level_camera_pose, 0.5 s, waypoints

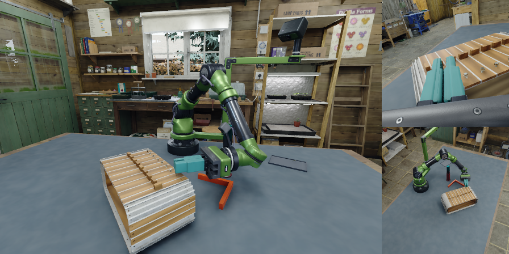R -30 211 406, -96 0 -28, -28 0 96, 6. Camera 366, 0 26 97, 100 0 0
R492553351404500472472500596006

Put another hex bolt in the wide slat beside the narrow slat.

R493553352404500472472500596000
